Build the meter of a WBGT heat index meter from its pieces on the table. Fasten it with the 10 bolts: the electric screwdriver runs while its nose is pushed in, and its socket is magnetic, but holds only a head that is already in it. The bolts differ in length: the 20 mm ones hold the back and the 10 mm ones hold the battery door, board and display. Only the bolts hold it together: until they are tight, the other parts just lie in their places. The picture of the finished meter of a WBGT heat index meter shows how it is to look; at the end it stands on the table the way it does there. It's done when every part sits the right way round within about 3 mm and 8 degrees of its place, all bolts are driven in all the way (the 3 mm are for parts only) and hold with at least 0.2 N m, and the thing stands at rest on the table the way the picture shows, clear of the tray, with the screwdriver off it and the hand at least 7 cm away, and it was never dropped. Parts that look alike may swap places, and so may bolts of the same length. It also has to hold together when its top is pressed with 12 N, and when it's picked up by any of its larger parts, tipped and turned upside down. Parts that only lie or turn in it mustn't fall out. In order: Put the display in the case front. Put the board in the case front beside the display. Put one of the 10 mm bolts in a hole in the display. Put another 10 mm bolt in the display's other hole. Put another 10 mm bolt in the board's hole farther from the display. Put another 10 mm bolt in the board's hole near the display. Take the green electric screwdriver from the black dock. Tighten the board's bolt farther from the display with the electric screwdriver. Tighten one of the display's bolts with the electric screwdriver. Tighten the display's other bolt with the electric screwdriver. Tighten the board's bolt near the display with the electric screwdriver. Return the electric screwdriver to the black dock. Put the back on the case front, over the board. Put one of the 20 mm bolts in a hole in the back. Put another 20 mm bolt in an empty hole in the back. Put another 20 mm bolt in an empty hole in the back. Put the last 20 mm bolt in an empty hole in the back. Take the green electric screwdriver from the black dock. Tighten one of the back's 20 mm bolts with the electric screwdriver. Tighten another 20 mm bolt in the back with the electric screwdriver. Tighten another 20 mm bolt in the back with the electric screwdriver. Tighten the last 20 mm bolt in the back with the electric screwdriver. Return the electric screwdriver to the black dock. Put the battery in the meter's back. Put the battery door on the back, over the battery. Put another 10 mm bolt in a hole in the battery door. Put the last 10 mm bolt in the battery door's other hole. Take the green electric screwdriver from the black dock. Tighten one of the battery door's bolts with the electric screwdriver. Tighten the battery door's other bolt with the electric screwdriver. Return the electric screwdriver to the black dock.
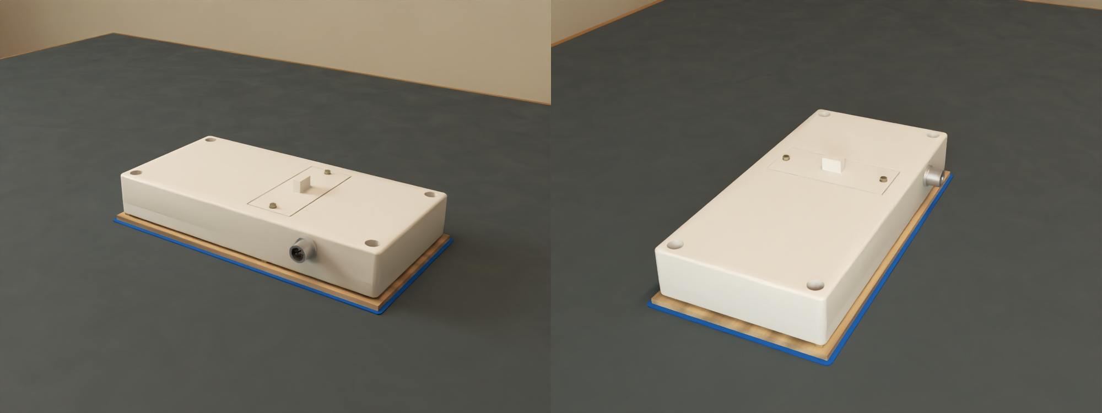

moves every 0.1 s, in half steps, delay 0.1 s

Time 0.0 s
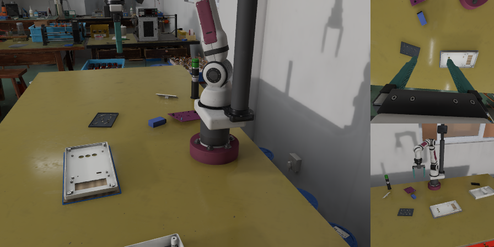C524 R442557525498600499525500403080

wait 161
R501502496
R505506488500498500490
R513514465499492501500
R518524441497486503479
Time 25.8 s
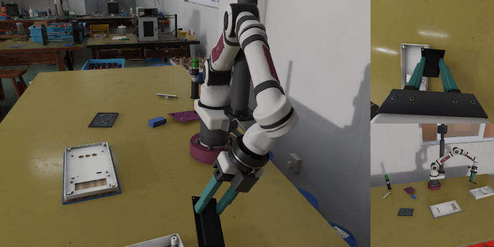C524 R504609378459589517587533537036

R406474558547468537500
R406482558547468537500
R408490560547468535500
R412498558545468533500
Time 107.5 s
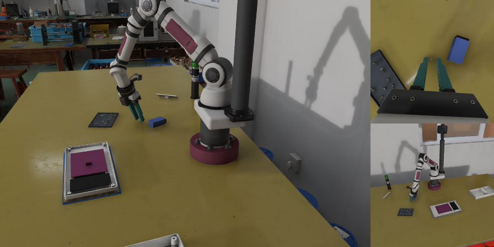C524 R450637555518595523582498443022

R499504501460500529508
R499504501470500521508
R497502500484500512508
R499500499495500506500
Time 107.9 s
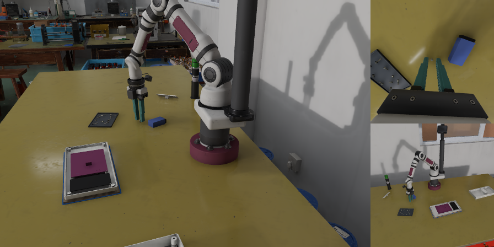C524 R450638555501600499582499443018

R501500499499500501497
hold
R500500500
hold
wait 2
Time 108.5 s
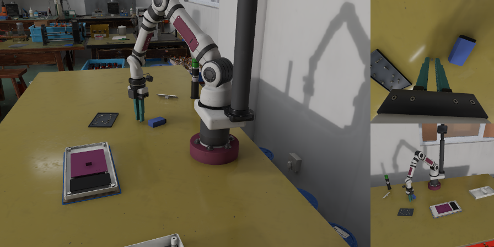C524 R450638555499600498582499443014

R500500500500500500503
hold
hold
R500500500500500500497
hold
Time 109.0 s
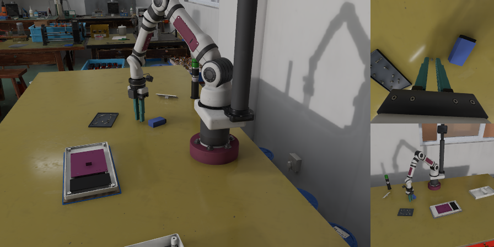C524 R450638555499600498582499443017

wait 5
R500500500500500500503
hold
hold
R500500500500500500497
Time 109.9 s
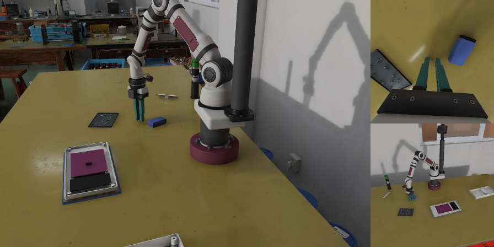C524 R449638555499600498582499443017

hold
hold
hold
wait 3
R500500500500500500503
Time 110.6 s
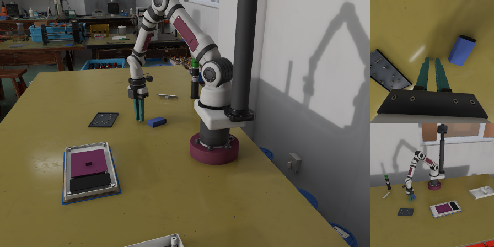C524 R449638555499600498582499443014

hold
R500500500500500500497
hold
R499502501
hold
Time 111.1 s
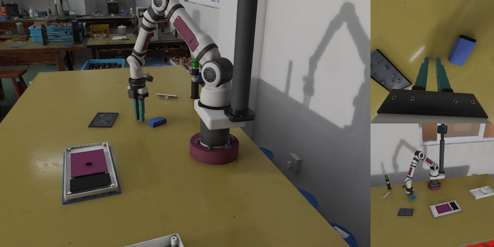C524 R449638555499600498582499443016

R499500501
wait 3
R500500500500500500503
hold
hold
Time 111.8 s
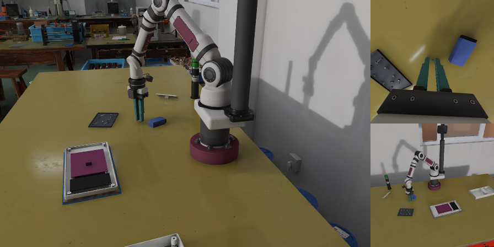C524 R449638555499600498582499443014

R500500500500500500497
hold
hold
R500500500500500500497
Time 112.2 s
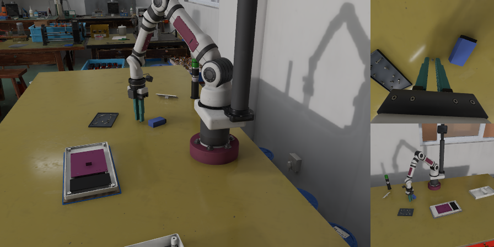C524 R449638555499600498582499443014

hold
R500500500500500500497
hold
R500500500500500500497
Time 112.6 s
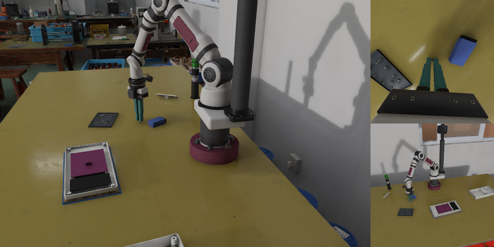C524 R449638555499600498582499443006

hold
hold
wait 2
R500500500500500500508
hold
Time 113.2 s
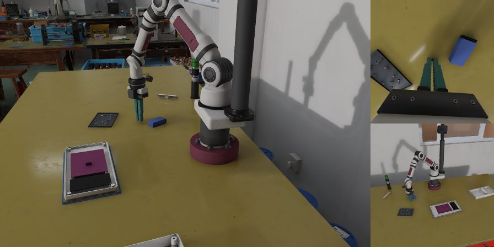C524 R449638555499600498582499443005

hold
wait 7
R500500500500500500490
R500496500
R500488500
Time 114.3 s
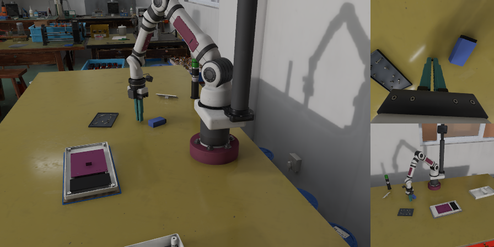C524 R449638555499600498582499443005

R498480496
R497474489500498500500
R495464473500496500500
R494452454500494500500
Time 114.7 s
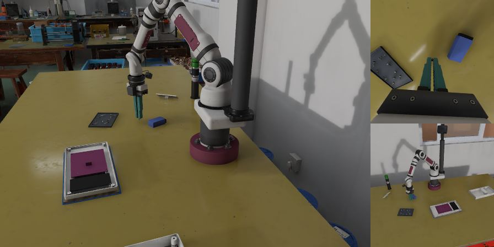C524 R449633554499600498583500444004

R490442437499492499500
R487436426497490500500
R485436416497490500500
R485438413497488500500
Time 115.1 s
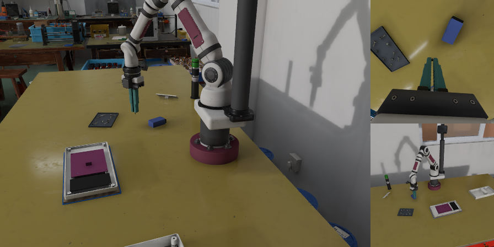C524 R447621540499600499586500449004

R483448406497486497500
R483460400496486499500
R482476395496486499500
R480488395497486500500
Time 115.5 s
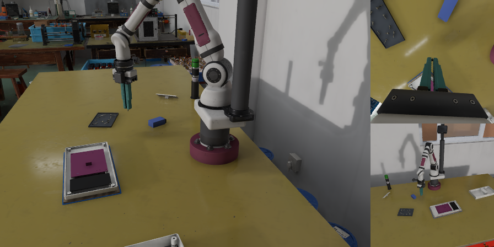C524 R443611521499600499590500457004

R475496394497484500500
R471498392497484500500
R465498393496484499500
R461498397494484500500
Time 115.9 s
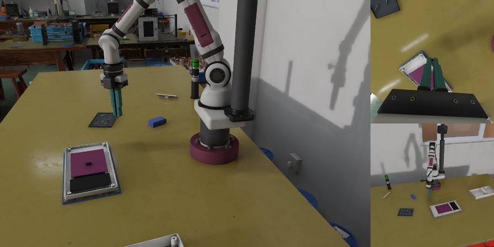C524 R438610499500600500594500467004

R457498399496484502500
R456496400496486502500
R456506403497488500500
R454518404497488500500
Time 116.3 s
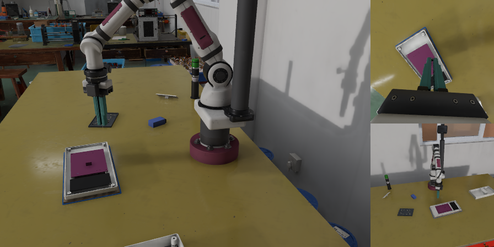C524 R429609478501600498597499477004

R456534406497488503500
R459548408497488503500
R462556411497488503500
R465560414496490502500
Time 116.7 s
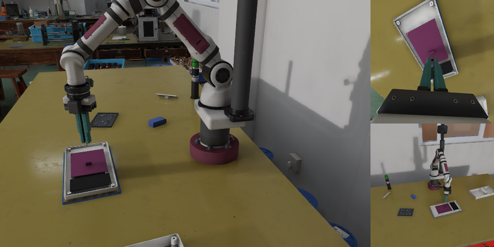C524 R420617459501600499599499486004

R469558421496492502500
R474554428497492503500
R482540446497494503500
R489524468
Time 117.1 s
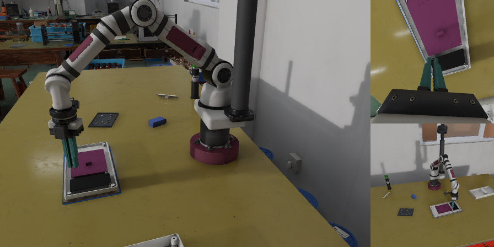C524 R415628443501600498600499492004

R495512487
R498504496
hold
R500500500
hold
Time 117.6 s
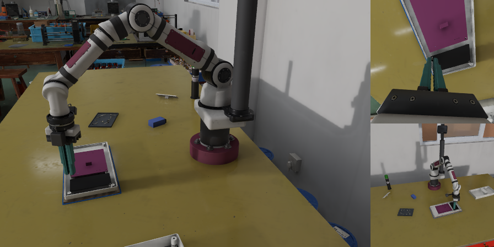C524 R414630441500600497600500492004

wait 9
R500502500
R500504500
R500508500
R500512500
R500512500
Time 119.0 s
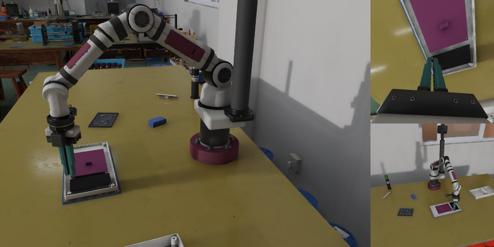C524 R414631441500600497600499492004

R499510499
R499510499
R499508499
R500500500
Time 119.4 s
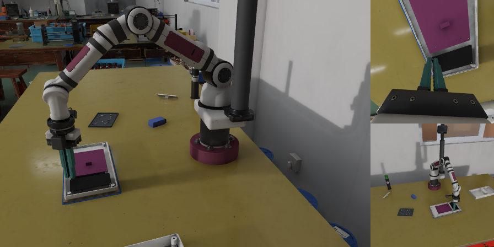C524 R414633440500600497600499492005

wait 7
R500502500
hold
hold
R501502501
hold
R500502503
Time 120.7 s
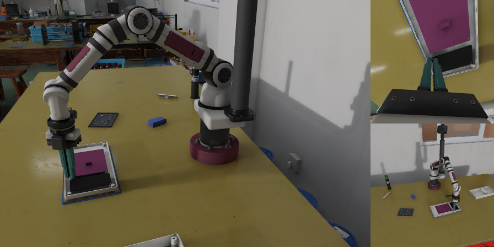C524 R414633440500600497600500492004

hold
R499502501
R497502500
hold
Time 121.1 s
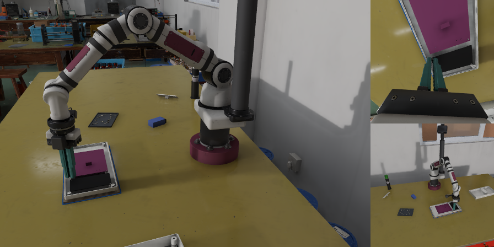C524 R413633441500600497600499492004

R499502499
R500504497
R503504497
hold
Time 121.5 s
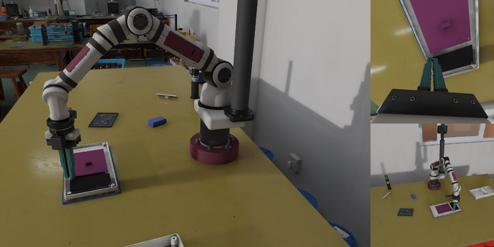C524 R413633440500600497600500492004

R503504500
R504504501
hold
hold
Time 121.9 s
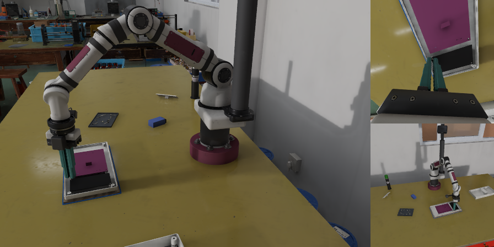C524 R414633440500600497600500492004

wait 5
R501506501
R501510501
R500514500
R500500500
R503500500
hold
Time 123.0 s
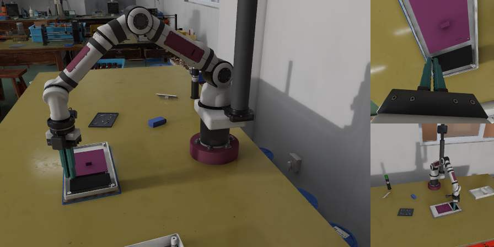C524 R414633440500600497600500492004

hold
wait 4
R500502497
hold
hold
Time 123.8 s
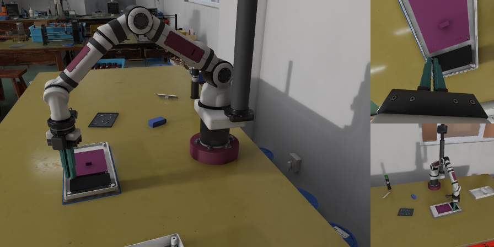C524 R414633440500600497600500492004

R501502501
R502502504
R499502504
R496502504
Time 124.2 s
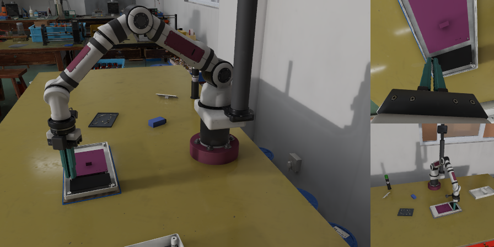C524 R414633440500600497600500492004

R494502503
R496502502
R496502499
R496502496
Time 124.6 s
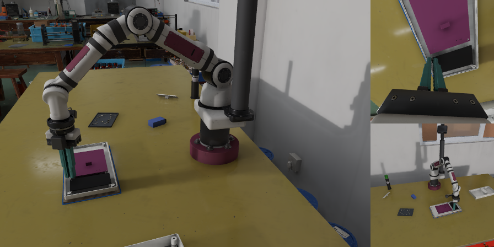C524 R413633441501600497600499492004

R497502494
R504504496
hold
R506504500
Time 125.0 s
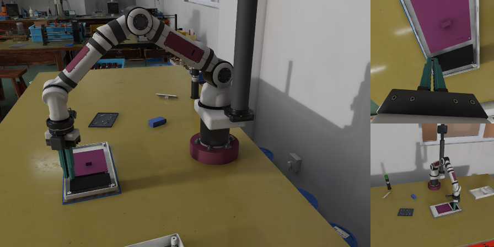C524 R413633440500600497600500492005

R506504503
hold
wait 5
R501502501
R500504500
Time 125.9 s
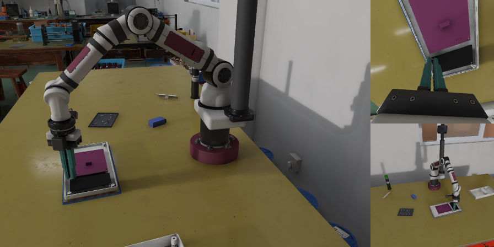C524 R414633440500600497600500492004

R499506501
R499506501
R499504501
R500504500
hold
R500500500
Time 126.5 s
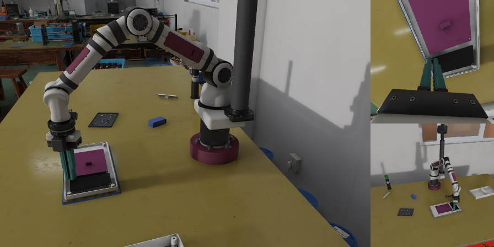C524 R414634440500600497600500492004

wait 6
R500500500500494500500
R499502499500476500500
R497504500500456500500
R500504500500436500500
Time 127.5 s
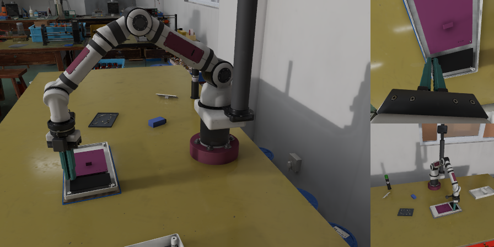C524 R413634440501600497600499503004

R500504500499422501500
R503504500500412503500
R503504500500404500500
R501506501500400500500
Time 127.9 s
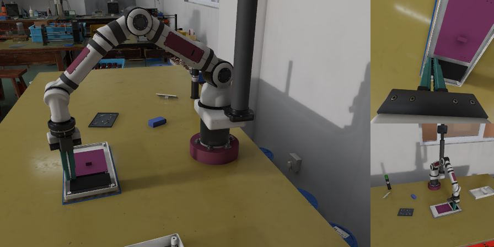C524 R414634439501600498587500549004

R500506503500400500500
R497504503501408501500
R496504502501418501500
R497504500501436501500
